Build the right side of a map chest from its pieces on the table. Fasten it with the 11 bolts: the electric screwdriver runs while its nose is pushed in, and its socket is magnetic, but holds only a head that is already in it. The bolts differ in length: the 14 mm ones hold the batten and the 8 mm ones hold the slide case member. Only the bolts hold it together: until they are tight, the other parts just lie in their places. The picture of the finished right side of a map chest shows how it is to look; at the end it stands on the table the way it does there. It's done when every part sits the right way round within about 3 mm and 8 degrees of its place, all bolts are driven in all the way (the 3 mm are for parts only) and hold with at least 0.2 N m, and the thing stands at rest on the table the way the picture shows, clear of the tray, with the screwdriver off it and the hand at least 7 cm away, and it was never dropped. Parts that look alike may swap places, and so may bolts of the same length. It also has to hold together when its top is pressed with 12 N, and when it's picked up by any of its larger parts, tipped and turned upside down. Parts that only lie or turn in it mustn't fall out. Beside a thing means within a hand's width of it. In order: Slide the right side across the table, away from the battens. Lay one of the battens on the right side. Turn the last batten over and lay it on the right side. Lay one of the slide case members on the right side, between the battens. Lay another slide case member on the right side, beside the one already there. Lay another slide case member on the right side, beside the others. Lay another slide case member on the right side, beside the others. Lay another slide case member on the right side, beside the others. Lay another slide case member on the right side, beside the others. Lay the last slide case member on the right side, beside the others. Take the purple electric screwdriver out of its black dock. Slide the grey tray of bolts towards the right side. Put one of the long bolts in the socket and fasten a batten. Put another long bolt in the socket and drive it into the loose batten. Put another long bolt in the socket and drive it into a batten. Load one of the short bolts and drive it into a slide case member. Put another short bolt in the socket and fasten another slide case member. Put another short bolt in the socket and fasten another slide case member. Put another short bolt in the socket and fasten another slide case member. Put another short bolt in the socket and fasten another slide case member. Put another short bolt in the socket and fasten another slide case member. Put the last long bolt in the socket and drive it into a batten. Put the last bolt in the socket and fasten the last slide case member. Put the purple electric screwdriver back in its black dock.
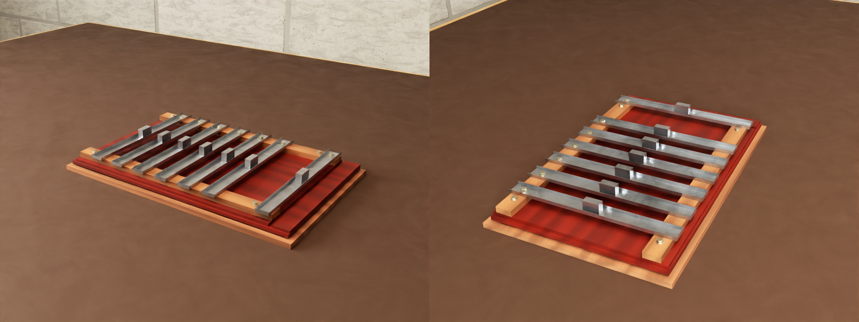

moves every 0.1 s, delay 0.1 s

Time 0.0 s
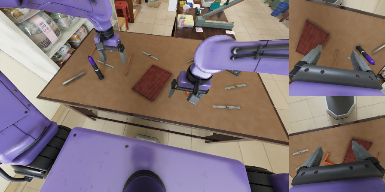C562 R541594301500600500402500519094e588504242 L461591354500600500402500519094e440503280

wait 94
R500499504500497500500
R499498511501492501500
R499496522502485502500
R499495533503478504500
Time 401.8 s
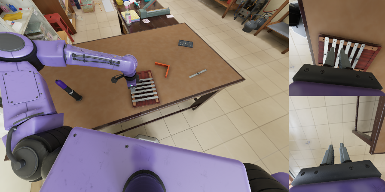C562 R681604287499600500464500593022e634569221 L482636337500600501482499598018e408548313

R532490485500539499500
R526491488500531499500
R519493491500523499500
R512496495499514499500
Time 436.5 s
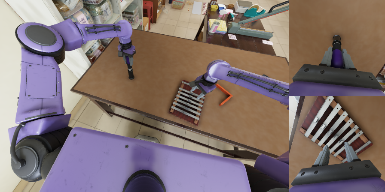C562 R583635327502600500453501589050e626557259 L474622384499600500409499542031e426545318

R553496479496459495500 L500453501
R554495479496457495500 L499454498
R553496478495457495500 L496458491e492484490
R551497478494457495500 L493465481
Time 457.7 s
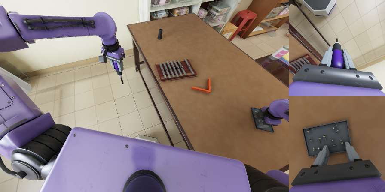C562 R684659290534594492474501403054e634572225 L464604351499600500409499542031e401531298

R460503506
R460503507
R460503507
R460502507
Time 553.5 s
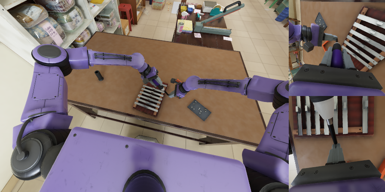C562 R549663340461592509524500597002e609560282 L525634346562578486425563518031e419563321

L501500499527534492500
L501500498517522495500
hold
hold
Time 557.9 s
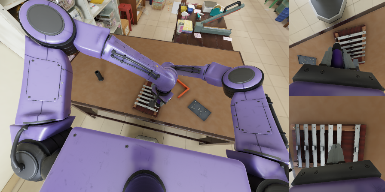C562 R516660360466594506520500598001e579565299 L522628311502600502431500572031e447533314

R499502500
hold
hold
R500500500 L500499500
hold
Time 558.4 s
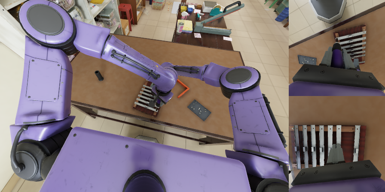C562 R515660360466594507520500598001e578566299 L522628311502600502431500572031e447533314

hold
hold
hold
hold
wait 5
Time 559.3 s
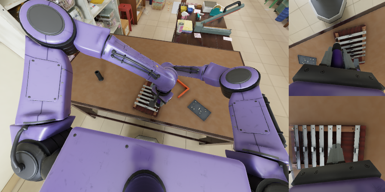C562 R515661360466594507520500598001e578566299 L522628311502600502431500572031e447533314

hold
hold
hold
hold
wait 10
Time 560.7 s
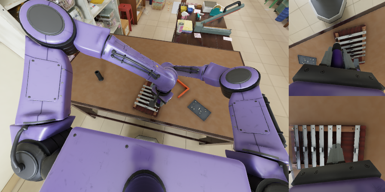C562 R515661360466594507520500598001e578566299 L522628311502600502431500572031e447533314

hold
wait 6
L499501499
L498503498
L497505497
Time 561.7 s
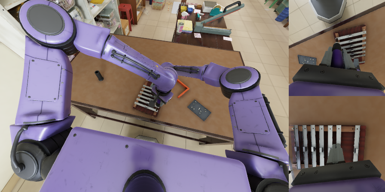C562 R515661360466594507520500598001e578566299 L522628311502600502431500572031e447533314

L496507496
L497508496
L497508497
L499507498
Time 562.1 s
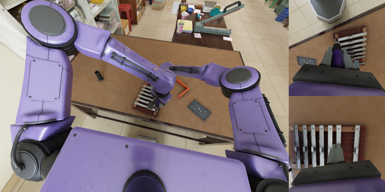C562 R515661360466594507520500598001e578566299 L521631310502600502431500572031e447533314

L499506499
L499505500
hold
hold
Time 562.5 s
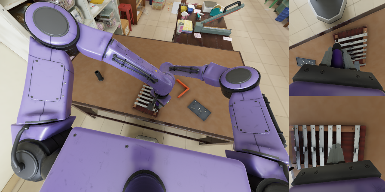C562 R515661360466594507520500598001e578566299 L520633310502600502431499572031e448534314

L500500500
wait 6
L500500499
L500501499
L500503499
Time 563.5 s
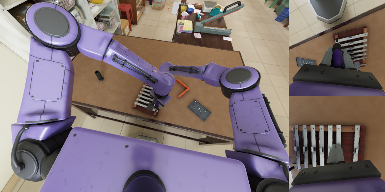C562 R515661360466594507520500598001e578566299 L520634310502600502431500572031e448534314

L500504500
L500505500
L500504500e501506503
L500504500
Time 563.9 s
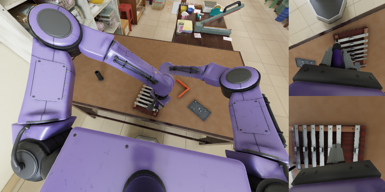C562 R515661360466594507520500598001e578566299 L521635310502600502431500572031e448535315

hold
L500504500
L500504500
L500504500
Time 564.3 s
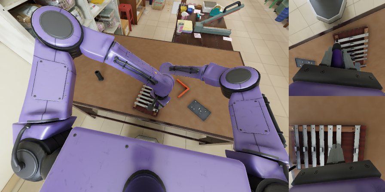C562 R515661360466594507520500598001e578566299 L521636310502600502431499572031e448536315

hold
hold
hold
hold
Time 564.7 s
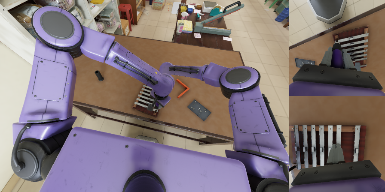C562 R515661360466594507520500598001e578566299 L521636310501600502431499572031e449536316

hold
hold
hold
hold
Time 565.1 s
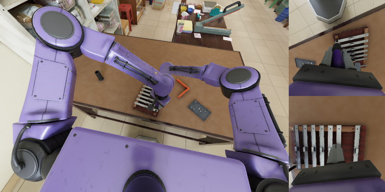C562 R515661360466594507520500598001e578566299 L521636310501600502431499572031e449536316

L499503499
hold
L500504499
L500504500
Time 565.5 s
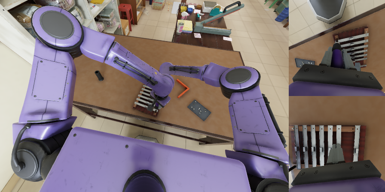C562 R515661360466594507520500598001e578566299 L521636310502600503431499572031e449536315

hold
hold
L499504500
hold
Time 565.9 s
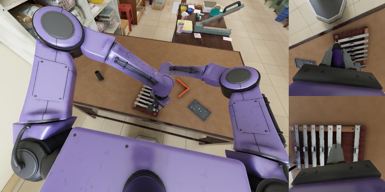C562 R515661360466594507520500598001e578566299 L521636310501600502431499572031e449536316

hold
hold
hold
hold
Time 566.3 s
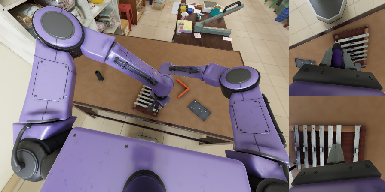C562 R515661360466594507520500598001e578566299 L521636310502600502431499572031e449536316

hold
hold
R501502500 L500503500
R501504500
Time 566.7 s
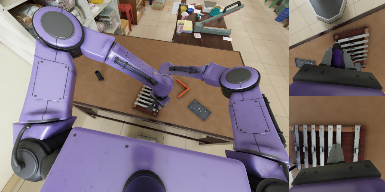C562 R515661360466594507520500598001e578566299 L521636310502600502431499572031e449536316

R502507501
R502510501 L501503500
R502511501500499499500
R502510500e500510500 L500504500
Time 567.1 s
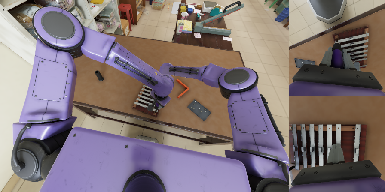C562 R516663361466594507520500598001e578567299 L521636310501600502431499572031e449536316

R502509500 L500504500500501500500e501503501
R501507500
R501504501 L500502500
R500504500
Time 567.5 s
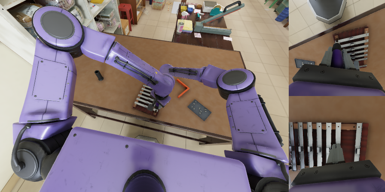C562 R516665361467594507519500598001e577569300 L521636310501600502431499573031e449537316

hold
L499503499
R500501500
hold
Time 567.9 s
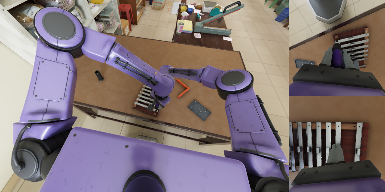C562 R516666361467594507519500598001e577570300 L521636310501600502432499573031e449537316

hold
L500504499
hold
hold
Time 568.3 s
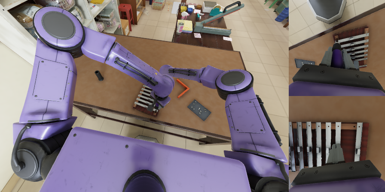C562 R516666361467594507519500598001e577570300 L521637310501600503432499573031e449536316

L499503500
hold
hold
hold
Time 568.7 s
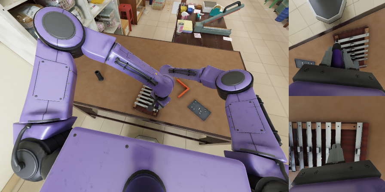C562 R516666361467594507519500598001e577570300 L521637310501600503432499573031e449537316

hold
hold
L500504499
hold
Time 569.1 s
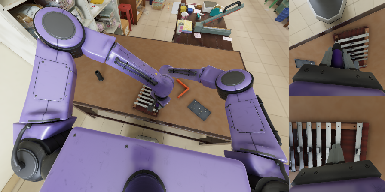C562 R516666361467594507519500598001e577570300 L521637310501600503432499573031e449537316

hold
hold
hold
L500503499499500500500
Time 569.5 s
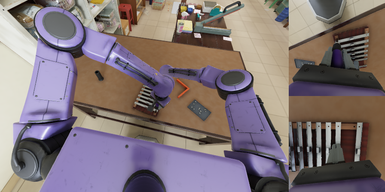C562 R517666361467594507519500598001e577570300 L521637310501600503431499573031e450537316

hold
hold
hold
hold
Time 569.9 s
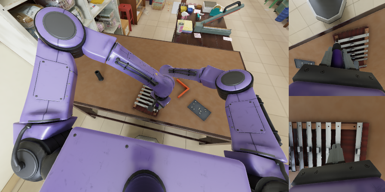C562 R517666361467594507519500598001e577570300 L521637310501600503431499573031e450536316

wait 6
R500503500 L500502500
R500505500 L500500500
L500498500
L500497500
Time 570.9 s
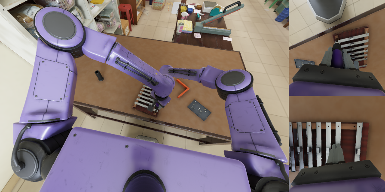C562 R516666361467594507519499598001e577570300 L521637310501600503431499573031e450536316

L500496500
L500493501
L500490500
L499488500
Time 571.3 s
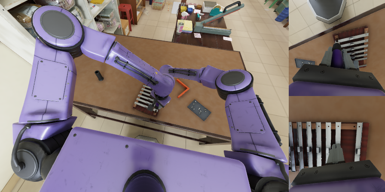C562 R516666361467594507519500598001e577570300 L521635310501600502431499573031e449536315

L499491501
hold
L500498501
hold
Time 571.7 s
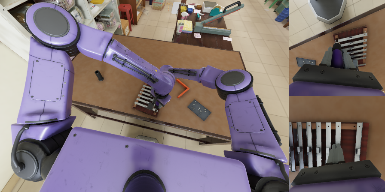C562 R516666361467594507519500598001e577570300 L521633310501600502431499573031e448534315

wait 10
R500504500 L500498501
R500500500 L500494502
R500495499 L496489504
R500488499500499500500 L490483508
R502481499501495500500e509491498 L481479513e473494498
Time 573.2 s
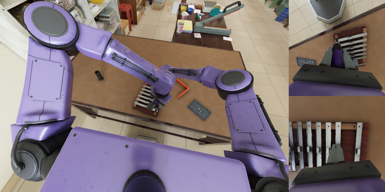C562 R516666360467594506519500598001e577569299 L520631310501600502431499573031e447534314

R505477499502489499500 L470478521
R509481497504481499500 L460482528
R514486496506473498500 L453486534e448503495
R518492494508466498507 L448489538499500501500
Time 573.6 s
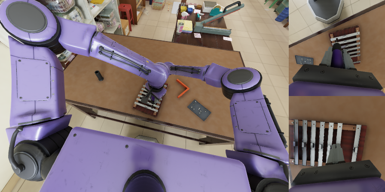C562 R518660360467594505509498600001e580567299 L512625316501600502431500573031e436532313

R520495492509461498500 L444490540
R522496491509458498500e520509493 L442491541e447511489
R522497490509457499500 L443492541
R522498490509456499500 L444493542500500501500
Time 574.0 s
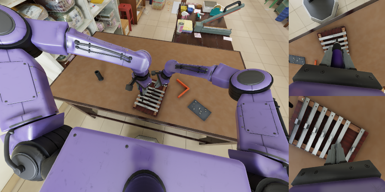C562 R524657358468595501469488594006e586567297 L495621328501600501431500573031e419534310

R523499491509456500500 L445493543e462514487
R524500492509456501500 L447492541
R524500492509456502500e516513492 L450492538500500501500
R523499492508456502500 L457493531e478511490
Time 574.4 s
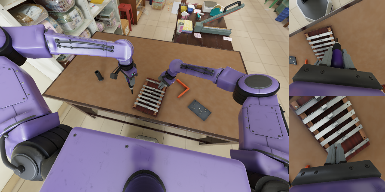C562 R531657355469595495428480567006e592570294 L478619342501600501432500573031e405538306

R523499492508457502500 L467494523
R523501492508457503500 L478497515500500501500
R522499492508457504500
R522500491508456505500
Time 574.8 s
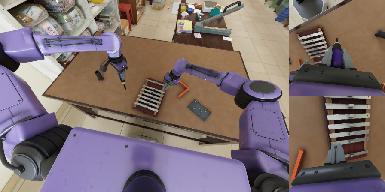C562 R539656352471595490406474524006e597575292 L466618350500600500431500573031e399541303

R522500490508456505500
R522499490508456506500
R522499489508456506500e511509492
R522500489507457507500
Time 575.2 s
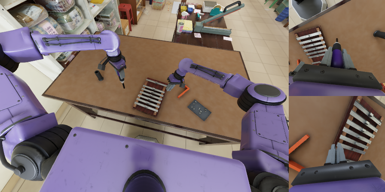C562 R546656350472595484409468474006e601576289 L464617351500600500432500573031e398541303

R522500490507457508500
R522500491507457508500
R523499491507457509500e508510492
R523499490507457510500
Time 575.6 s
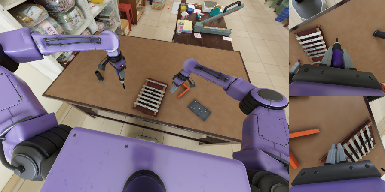C562 R553656346473594478435466433006e604580287 L464618351500600500432500573031e398542303

R524499490507457510500
R525499490507457511500
R524498490506457511500e507508493
R524498490506457512500
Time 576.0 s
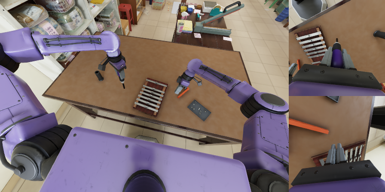C562 R561657343474593473478467408006e607583284 L464618351500600500432500573031e398542303

R523498491506458512500
R524497492506458513500
R523496492506458514500e504507494
R523497491505458515500
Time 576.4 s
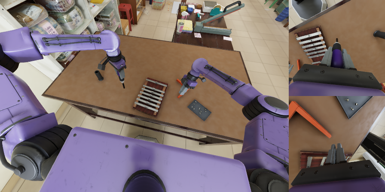C562 R568655340476591468527474407006e609584282 L464617351500600500432500573031e398541303

R522498491505458515500
R522499491505461515500
R520499492504464514500
R517499493503470512500e502507496
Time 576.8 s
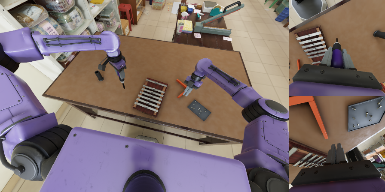C562 R575655338477590462569487429006e610587280 L464618351500600500432500573031e398542303

R512500495502478509500
R507500497502485506500
hold
hold
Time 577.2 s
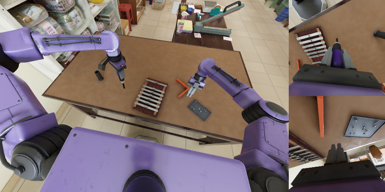C562 R580654336478588458588499452006e611588279 L464618351500600500432500573031e398541303

hold
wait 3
B500500498
R504500497500501500500 L504499501500501500500 B500500486
R513500490500503500500 L515499503500503500500 B500500468
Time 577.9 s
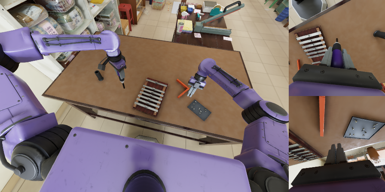C562 R580654336479588458589500454006e611588279 L464618351500600500432500573031e398541303

R526500481500506500500 L529499506500506500500 B500500450
R534501475500508501500 L540498507500508501500 B500500442
R531501476500508501500 L537498505500507501500e527499517 B500500442
R517500485 B500500453
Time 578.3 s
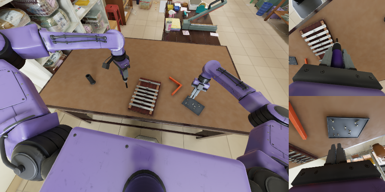C562 R587654331477588459587500450006e616587273 L471618353500600500435500576031e405540307

R498498499500500500500 L498499499500500499500 B500500471
R479497514500495500500 L475500496501496499500
R468498523500492499500e475506528 L462500494500493499500
R469499523500492499500 L463500493500492499500
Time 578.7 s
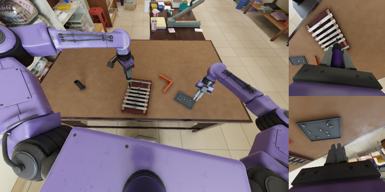C562 R588655330475588460585501448006e617587271 L474617353499600500437499578031e405541309

R478500516 L475499494
R490501508500497500500 L488499495
R496500504 L496498497500499501500
hold
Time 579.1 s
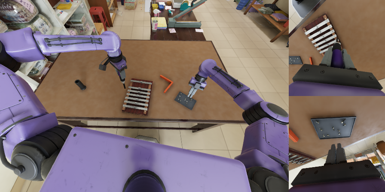C562 R581655335478588458589500454006e611589278 L465618351500600500432500573031e399542304

R499500501
hold
hold
hold
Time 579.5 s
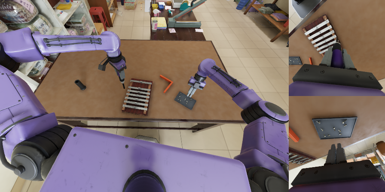C562 R580655336478588458589500454006e611589279 L464618351499600500432500573031e399542303

hold
hold
hold
hold
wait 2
